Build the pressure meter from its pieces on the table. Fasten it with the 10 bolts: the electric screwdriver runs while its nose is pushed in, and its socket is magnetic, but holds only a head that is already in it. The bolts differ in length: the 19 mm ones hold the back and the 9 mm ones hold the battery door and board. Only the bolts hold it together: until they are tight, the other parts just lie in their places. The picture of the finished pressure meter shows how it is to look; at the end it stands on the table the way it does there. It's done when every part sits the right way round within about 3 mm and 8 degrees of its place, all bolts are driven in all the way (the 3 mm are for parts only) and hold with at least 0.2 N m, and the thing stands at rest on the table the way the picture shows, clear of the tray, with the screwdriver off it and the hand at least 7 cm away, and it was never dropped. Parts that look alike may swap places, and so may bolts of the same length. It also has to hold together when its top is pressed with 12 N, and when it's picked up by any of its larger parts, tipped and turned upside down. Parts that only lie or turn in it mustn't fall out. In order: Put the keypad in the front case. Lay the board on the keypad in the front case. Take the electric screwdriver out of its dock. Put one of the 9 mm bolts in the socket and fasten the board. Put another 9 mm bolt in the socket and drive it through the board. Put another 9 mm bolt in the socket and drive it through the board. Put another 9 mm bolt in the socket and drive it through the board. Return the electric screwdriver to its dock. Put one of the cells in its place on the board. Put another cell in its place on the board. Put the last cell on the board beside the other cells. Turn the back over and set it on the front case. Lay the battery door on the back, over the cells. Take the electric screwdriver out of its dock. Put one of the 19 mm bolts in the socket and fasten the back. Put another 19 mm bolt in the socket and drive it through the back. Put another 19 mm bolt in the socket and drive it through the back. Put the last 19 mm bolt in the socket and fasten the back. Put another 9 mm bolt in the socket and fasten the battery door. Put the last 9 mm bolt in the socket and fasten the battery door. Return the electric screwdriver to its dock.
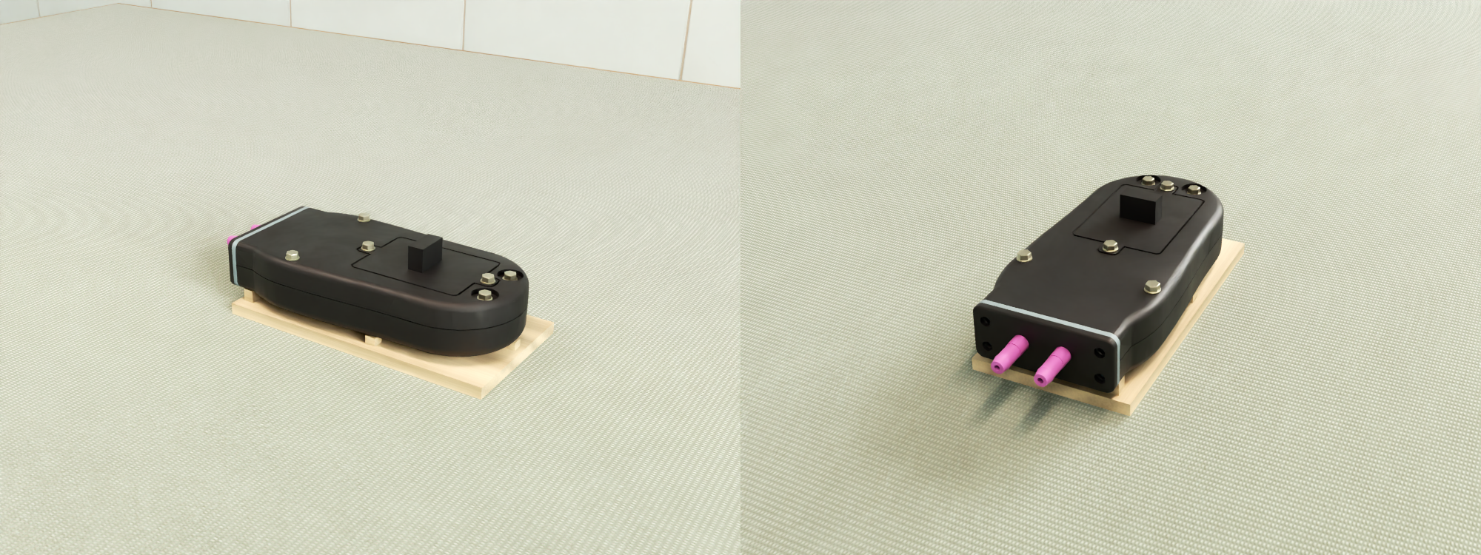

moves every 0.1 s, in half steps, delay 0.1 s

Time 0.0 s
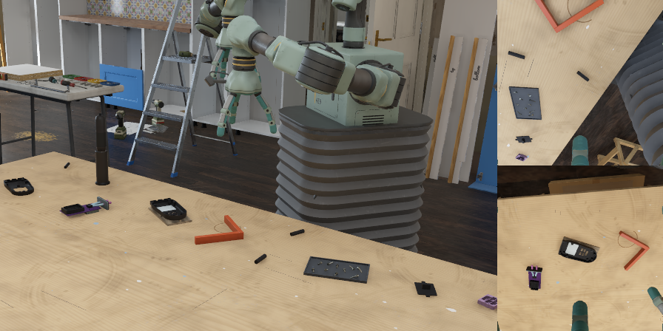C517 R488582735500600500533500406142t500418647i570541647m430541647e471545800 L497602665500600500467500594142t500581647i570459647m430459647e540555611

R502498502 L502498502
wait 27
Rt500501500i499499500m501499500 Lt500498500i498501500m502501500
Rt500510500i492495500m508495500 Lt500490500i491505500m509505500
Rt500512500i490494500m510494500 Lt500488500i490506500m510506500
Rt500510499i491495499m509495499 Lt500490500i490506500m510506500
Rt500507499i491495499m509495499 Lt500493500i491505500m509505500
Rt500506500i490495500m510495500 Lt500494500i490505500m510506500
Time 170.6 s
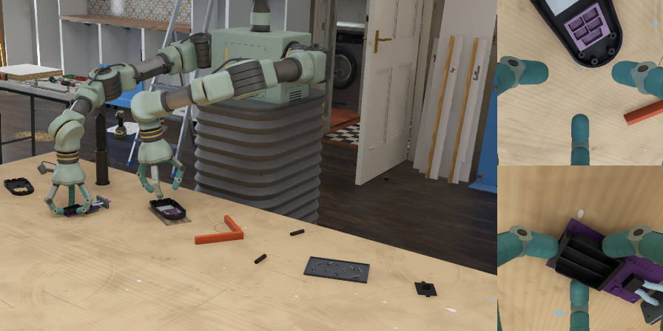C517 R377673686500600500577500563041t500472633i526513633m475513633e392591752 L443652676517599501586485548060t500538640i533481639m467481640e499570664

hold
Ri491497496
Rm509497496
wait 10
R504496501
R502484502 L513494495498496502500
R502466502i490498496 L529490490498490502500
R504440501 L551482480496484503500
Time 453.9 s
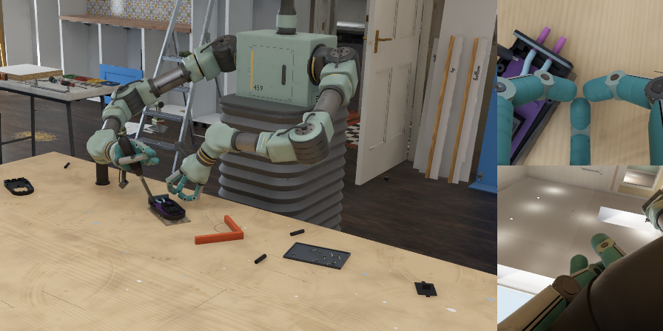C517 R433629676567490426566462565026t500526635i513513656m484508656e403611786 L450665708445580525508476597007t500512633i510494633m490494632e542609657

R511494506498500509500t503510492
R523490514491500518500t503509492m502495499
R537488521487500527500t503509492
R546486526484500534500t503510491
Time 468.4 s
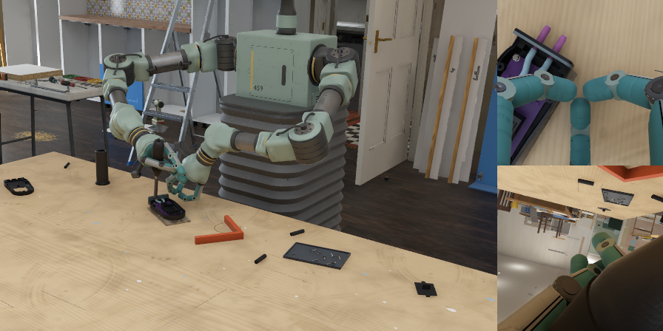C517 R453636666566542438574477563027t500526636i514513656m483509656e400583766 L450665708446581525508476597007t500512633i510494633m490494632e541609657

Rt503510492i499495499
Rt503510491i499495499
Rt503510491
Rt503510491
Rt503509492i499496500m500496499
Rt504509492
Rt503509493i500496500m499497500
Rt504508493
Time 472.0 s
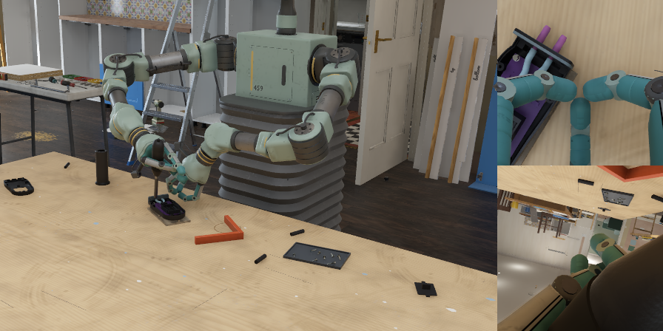C517 R453636666566542438574477563026t500527635i513512655m484509656e400583766 L450665708446581525508476597007t500512633i510494633m490494632e541609657

Rt504509493 L550466476504490497500
Rt504510491m499496500 L570458460511478492500
Rt503510491m500495500 L576464450521456484500
Rt503510491m501495499 L576478442532438475500
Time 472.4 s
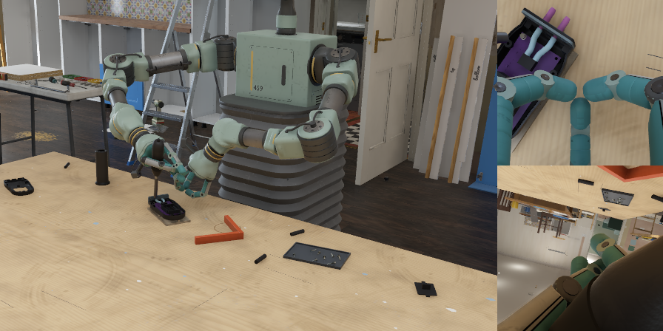C517 R453636666566542438574477563027t500526636i513513655m482510656e400583766 L459660703446581523498472596007t500512633i510494633m490494632e550606653

Rt504509492m499496500 L572492443539424470500
Rt504509492 L570498441542416465500
Rt504509492m502494499 L568500442542414465500
Rt504509493m504493498 L566498440540410466500
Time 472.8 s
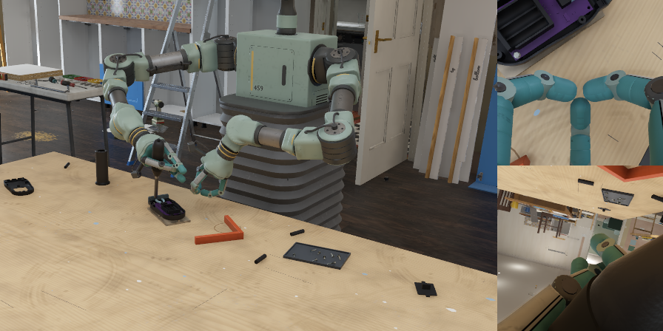C517 R454636666566542438574477563029t500527634i513513655m481511657e400583766 L469659694452585520455457578007t500512633i510494633m490494632e561607651

Rt504508493m504493498 L566498440539410468500
Rt504509492 L568500442537408468500
Rt504509491 L568500442535408471500
Rt504509492 L570500441535406471500
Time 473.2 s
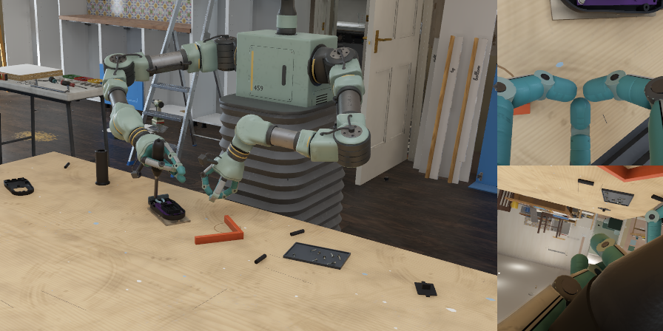C517 R454636666566543438574477563025t500527634i513513655m485508655e400583766 L480660685458589516419455538007t500512633i510494633m490494632e570608651

Rt504509493 L570498439533406471500
Rt504508493 L570500439531404471500
Rt504509492 L568500440528404474500
Rt504509492 L566500440526402475500
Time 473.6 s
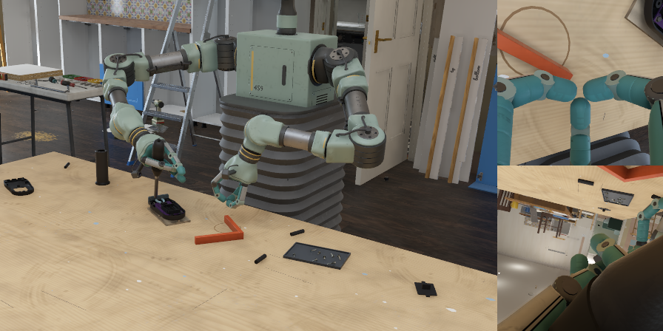C517 R454636666566543438574477563025t500527635i513513655m485508655e400583766 L490660675464593512407466486007t500512633i510494633m490494632e579609652

Rt504508493 L564498441524402477500
R500494502t504508493 L563498439524402477500
Rt504509493 L563500439522402477500
Rt504509493i500496500 L563500439522402477500
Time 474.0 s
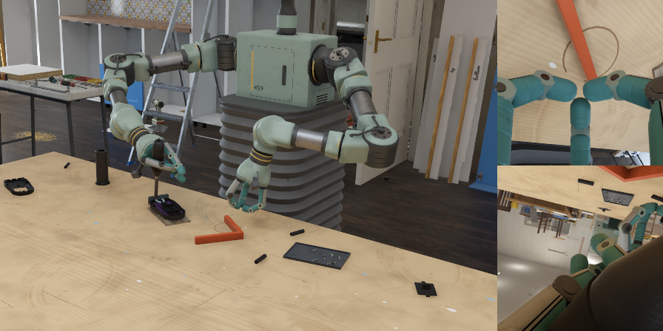C517 R454636666566543438574477563024t500526636i513513655m485508655e400583766 L500660665471595508424482438007t500512633i510494633m490494632e587609653

R500496502t504510491 L566500440519400480500
Rt503510491m499496500 L566500442517400482500
Rt503510491 L568500444513398483500
Rt504510492i499495500 L568500444513398483500
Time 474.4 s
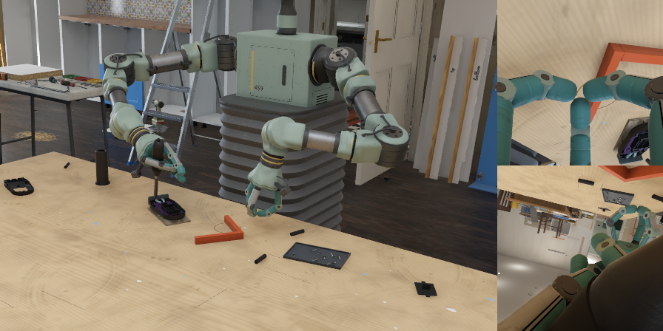C517 R454636666566543438574477563026t500526635i514513656m484508656e400583766 L510661656478597504465496406007t500512633i510494633m490494632e593608654

Rt504510492 L568500442511398484500
Rt504510491i500495500m500496499 L566500440511398484500
Rt503510491i497494499 L565500438508398486500
Rt504510491i496493499 L564498441506398487500
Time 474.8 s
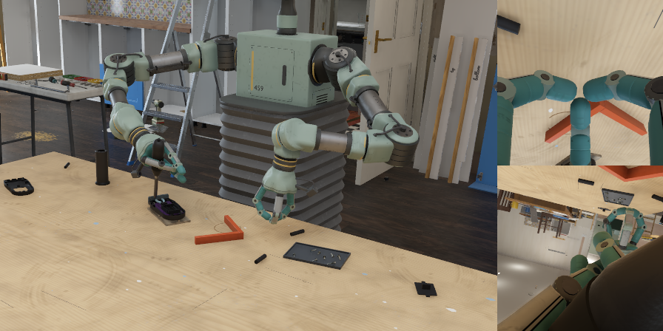C517 R454636666566543438574477563027t500526636i516514656m484508655e400583766 L521661647485599500518503402007t500512633i510494633m490494632e599608655

Rt504509492i495492498m500496499 L566498440504396489500
Rt504509492i494492498 L566500442502396489500
Rt504509492i498494499m501496499 L568502442500396490500
Rt504509493m499496500 L568502442498396490500e521488504
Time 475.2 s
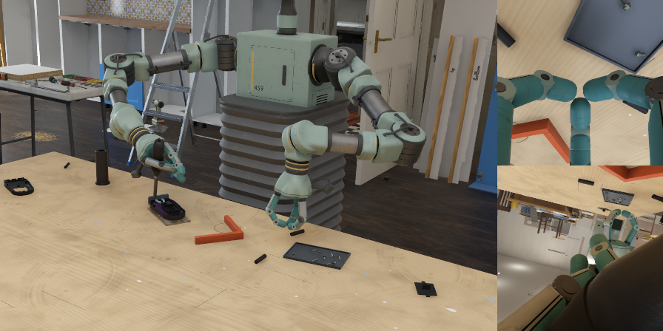C517 R454636666566543438574477563024t500527634i512512656m486507655e400583766 L531662637492600496567502426007t500512633i510494633m490494632e603608657

Rt504508493 L566500440496396493500e520480500
Rt504509492 L566500440495396495500
Rt504510491i500495499m501496500 L566498440493398495500e520476498
Rt504509492m500496500 L566498442491398496500e518476498
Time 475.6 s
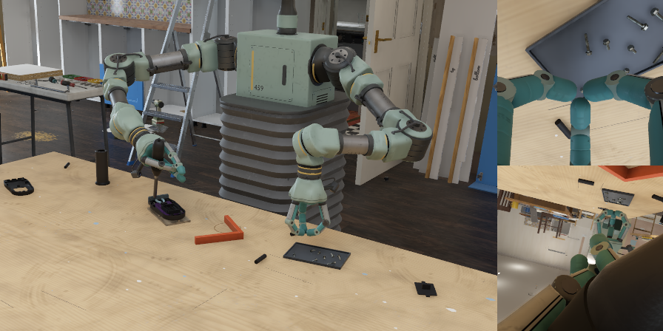C517 R454636666566543438574477563025t500527635i512512656m484508656e400583766 L541662627499600492596498472007t500512633i510494633m490494632e607605658

Rt504509492i501496499 L561504447491406496500
Rt504509492i501496499m500496500 L554514455491418498500
Rt504509493i501496499m501495499 L537528470493444497500
Rt504509493i501496499 L522534486
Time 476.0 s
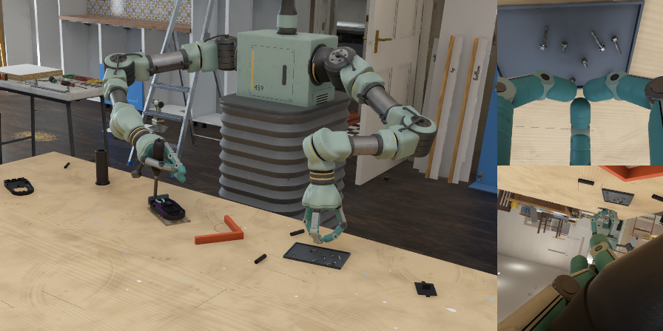C517 R454636666566543438574477563026t500526636i512512656m483509656e400583766 L550664620506599489598496517007t500512633i510494633m490494632e610603658

Rt504509492i502496499 L507528496
Rt504510491i502496498 L502516502500496500500
Rt504510491m501496499
Rt504509492i498494497
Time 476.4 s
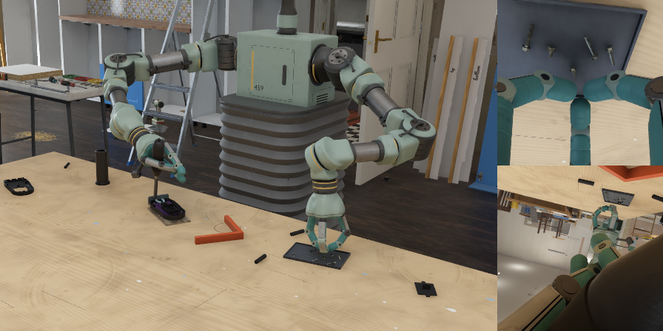C517 R454636666566543438574477563023t500526635i511511654m485508655e400583766 L551668619507599489597496523007t500512633i510494633m490494632e609605659

Rt504510492i503497499
Rt504509492i506500501
Rt504509492
Rt504509492i503498501
Rt504508493i507501502m499496500
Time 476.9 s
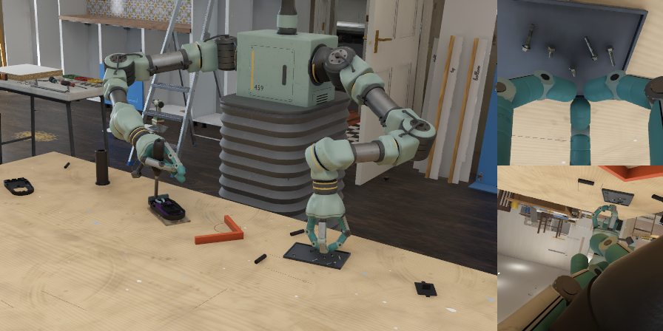C517 R454636666566543438574477563028t500527635i516514655m485508655e400583766 L551668619507599489597496523007t500512633i510494633m490494632e609605659

Rt504508493i500497500
Rt504508493i498496500
Rt504508493
Rt504508493i498496500
Rt504508493i500498500
Rt504508493i498496499
Rt504508493i498496499
Rt504508493i497496499 L500500502
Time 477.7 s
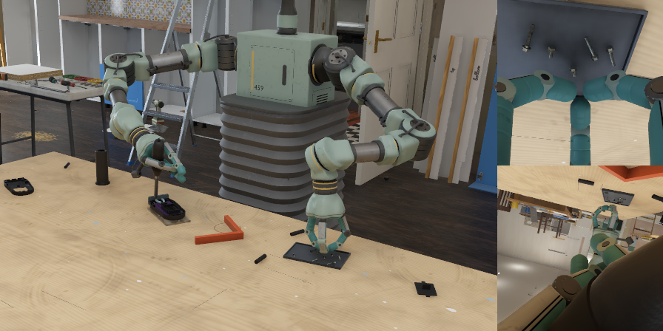C517 R454636666566543438574477563025t500527635i512512655m484508656e400583766 L551668619507599489597496522007t500512633i510494633m490494632e609605659

Rt504508493i497496499 L500510502500496500500
Rt504508493 L500522500500494500500
Rt504508493 L500530500500492500500
Rt504508493i499496500 L500532500
Rt504508493 L500526500498496500500
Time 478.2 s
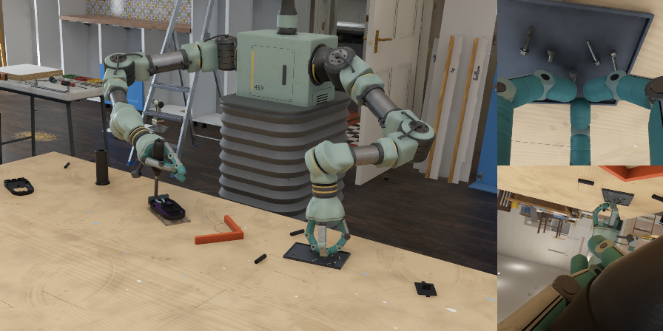C517 R454636666566543438574477563024t500527635i510511654m484508656e400583766 L551672619507599489597496525007t500512633i510494633m490494632e608607659

Rt504508493i501497500 L498518502
Rt504509493i501497500m501495499 L498510502
Rt504509493i502497500
Rt504510491
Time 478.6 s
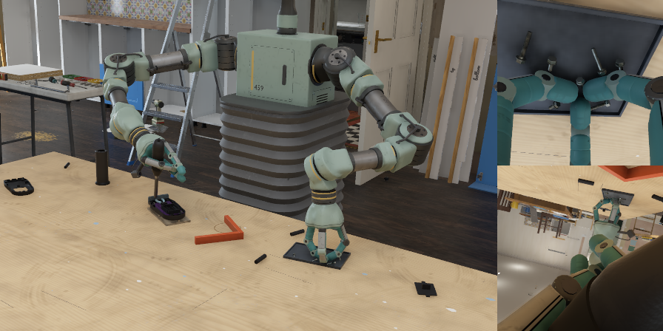C517 R454636666566543438574477563023t500525637i512512655m485508655e400583766 L551675618507599489596496526006t500512632i509495631m490494632e608609660

Rt504510491 Li502499502
Rt504510491 Lt500499500i500500501m502501499
Rt504509492m499496499 Lt500497498i497502498m505502497
Rt504509492 Lt500495497i494503497m507504495
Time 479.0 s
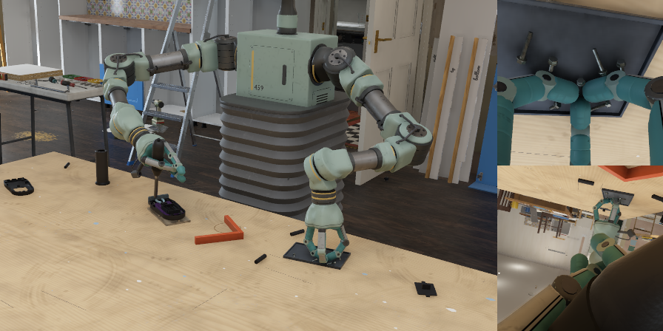C517 R454636666566543438574477563025t500526635i513513655m486507655e400583765 L551675618507599489596497526005t500511632i509495631m491495632e608609660

Rt504509492 Lt500495497i494503496m507504495
Rt504508493m500496499 Li495503497
Rt504508493i500496500m501495499
Rt504508493m501495499
Rt504508493i499496500
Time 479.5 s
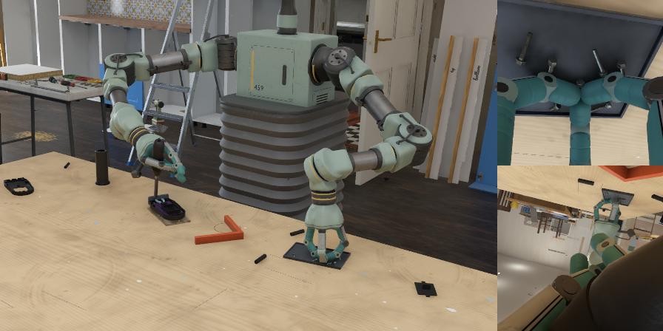C517 R454636666566543438574477563025t500527634i514513656m487506654e400583765 L551675618507599489596497526000t500509631i507496630m494497630e608609660

Rt504508493
Rt504508493i499496500m500497500
Rt504508493i501497500
Rt504508493i499496499m499497500
Rt504508493i496494499m498498500
Rt504508493m498498501
Rt504508493i497494499
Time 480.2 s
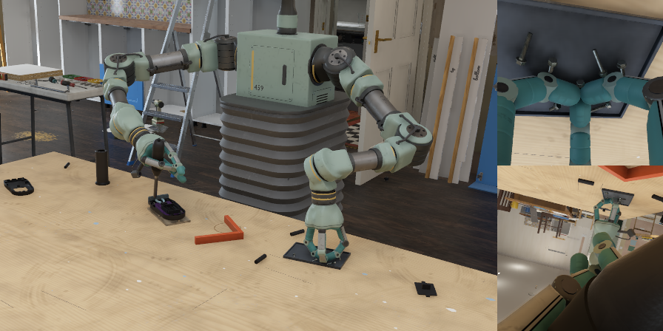C517 R454636666566543438574477563027t500527634i514514656m485508655e400583765 L551675618507599489596497526000t500509631i507495630m494497630e608609660

Rt504508493m498498500
Rt504509493 L500498502
Rt504509493
Rt504509492 L500496502i495504497
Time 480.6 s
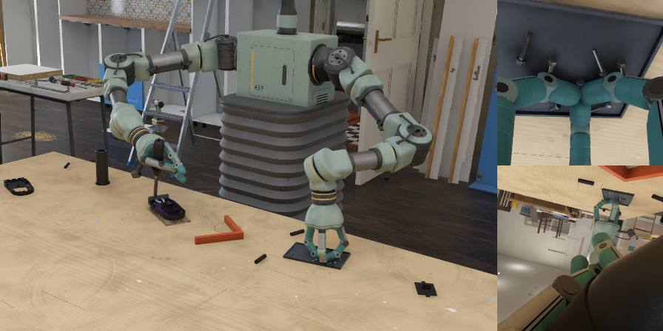C517 R454636666566543438574477563026t500524638i514514656m484509656e400583765 L551675618507599489596496526000t500509631i507495630m494497630e608609660

Rt504510491i498494498m500496500
Rt504510491 L500494502
Rt504509492i500495498
Rt504509492i500496498
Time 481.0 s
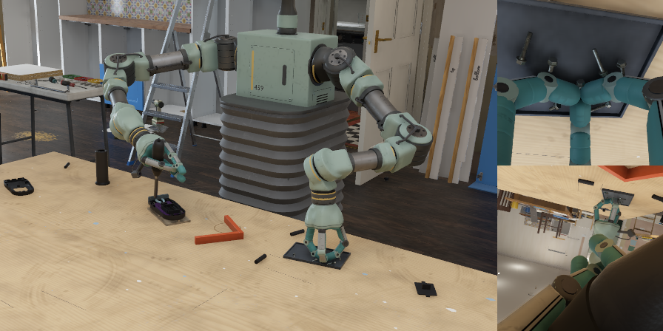C517 R454636666566543438574477563025t500527635i511511654m483509656e400583766 L551675618507599489596496526000t500509631i507495630m494497630e608609660

Rt504509492m501495499 L500494502t500496498
Rt504509493i502498500 L501494504
Rt504508493i504499502 L501492504
Rt504509492i505499502m501495499 Lt500496498i494504496
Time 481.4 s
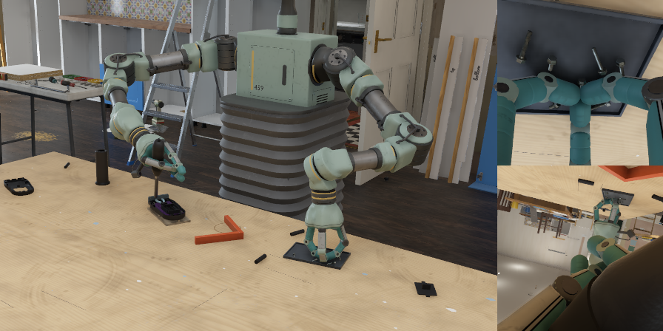C517 R454636666566543438574477563024t500525636i512511654m484509656e400583766 L551674618507599489596496526000t500509631i507495630m494497630e608609660

Rt504509492i503498501
Rt504509492i500497500
Rt504508493 Li494505496m505503496
Rt504509493
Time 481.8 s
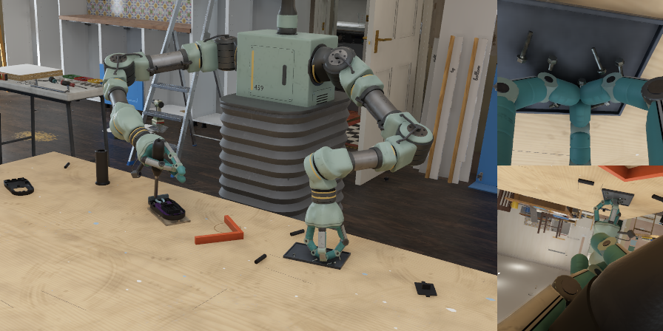C517 R454636666566543438574477563025t500527635i513512655m485508655e400583766 L551674618507599489596496526000t500508631i507495630m494497631e608608660

Rt504508493i498496500
Rt504509492i497495499m499496500
Rt504510491i498495499
Rt504509492
Rt504509492m500495499
Rt504509492m500495499
Rt504509493
Rt504508493
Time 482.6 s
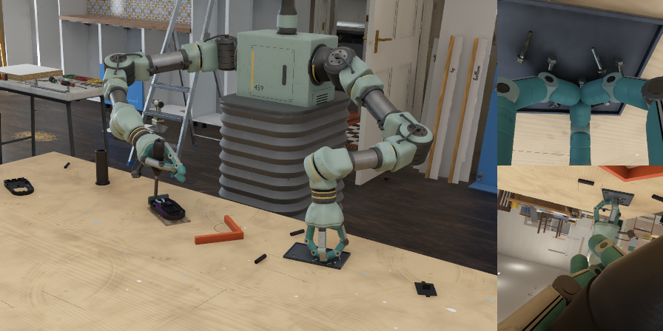C517 R454636666566543438574477563025t500527635i512512655m485508655e400583766 L551674618507599489596496526000t500509631i507496631m494497631e608608660

Rt504509492i500497500
Rt504510491
Rt504509492 Lt500496498
Rt504509492i500497500 L500488502
Rt504508493m500495500 L500474502
Rt504508493 L498458502500504500500
Rt504508493m501495499 L495448505502510500500
